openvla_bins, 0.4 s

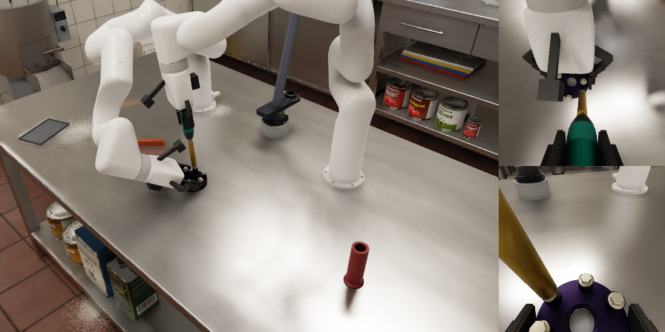R -177 35 1374, 77 20 61, 44 53 -72, 83. L -182 -136 1304, 11 83 55, -45 -45 77, 32. Camera 861, 0 -81 -59

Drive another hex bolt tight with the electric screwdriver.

128 128 128 128 128 128 226 128 129 128 128 128 128 0
